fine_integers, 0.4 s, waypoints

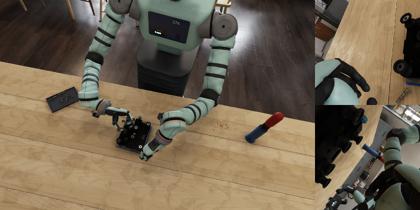R 574 -11 880, 69 69 -25, -71 71 1, 6, tips 15 26 90, 15 52 92, 5 37 62. L 623 107 826, 6 9 -99, -81 58 0, 6, tips 15 -26 90, 15 -53 92, 6 -36 62. Base. Camera 846 158 1554, -53 -12 -84, -32 94 7
57356,-1061,88035,-7037,17161,5578,552,1479,2631,9042,1509,5226,9185,503,3659,6219,62329,10742,82610,-13921,27064,831,564,1466,-2636,9009,1499,-5271,9176,565,-3649,6240,0,0,0

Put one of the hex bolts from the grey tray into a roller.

57368,-1060,88027,-7043,17164,5572,606,1494,2598,9091,1500,5220,9165,469,3677,6222,61502,9215,75865,-13916,27068,829,523,1474,-2643,9009,1492,-5286,9183,563,-3661,6253,-9,16,4
